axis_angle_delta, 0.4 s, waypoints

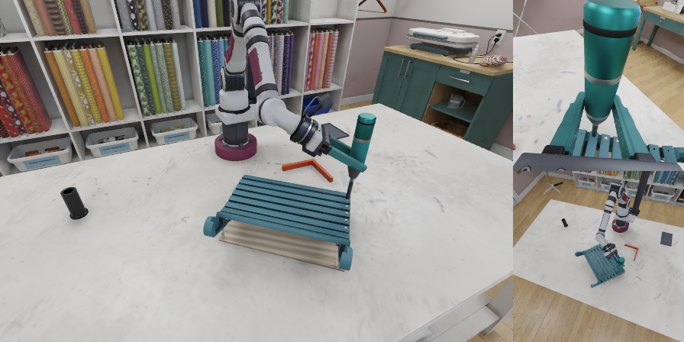R 524 119 216, 49 74 -46, 84 -55 -1, 38. Camera 926 -336 564, -75 35 -56, 42 91 0

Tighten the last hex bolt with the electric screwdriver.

position: 0.0 0.0 -0.3; gripper: 0.0
